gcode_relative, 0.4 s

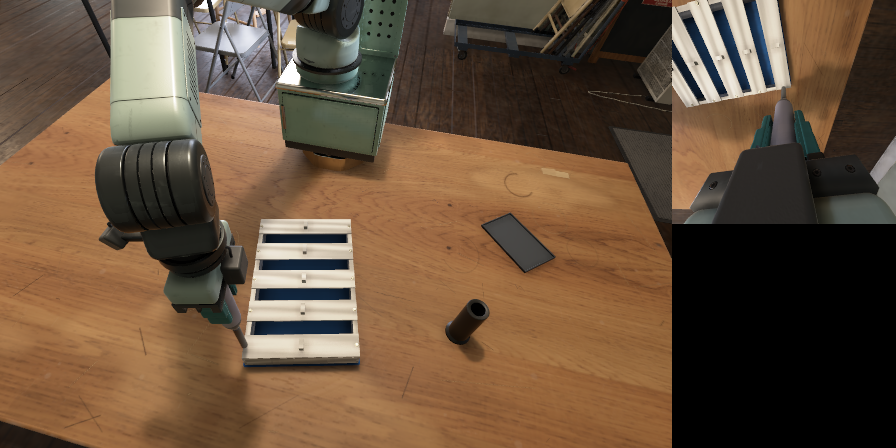R 615 -25 220, 1 0 -100, 97 25 1, 30. Camera 777 154 651, -61 -11 -79, -22 97 4

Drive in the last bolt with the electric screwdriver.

G91 G1 X-2.4 Y0.6 Z-0.9 A0.0 B0.0 C0.0 S0.0
